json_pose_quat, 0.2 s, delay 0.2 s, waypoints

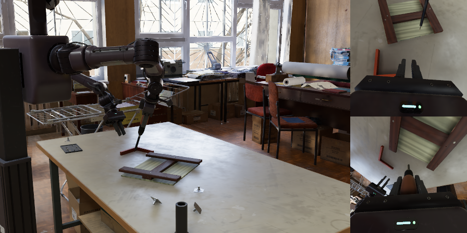R 456 -190 240, 3 44 -90, -68 -64 -35, 35. L 501 54 134, 0 -63 -78, -100 1 0, 16. Base. Camera -688 -1566 651, 68 70 -21, 71 -70 0
{"right": {"position": [0.456, -0.190, 0.240], "rotation": [0.218, -0.904, 0.361, 0.068], "gripper": 0.035}, "left": {"position": [0.501, 0.054, 0.134], "rotation": [0.235, 0.664, -0.669, 0.236], "gripper": 0.016}, "base": [0.000, 0.000, 0.000]}

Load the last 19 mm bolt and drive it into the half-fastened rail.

{"right": {"position": [0.433, -0.217, 0.246], "rotation": [0.124, -0.851, 0.507, 0.060], "gripper": 0.000}, "left": {"position": [0.504, 0.076, 0.150]}}
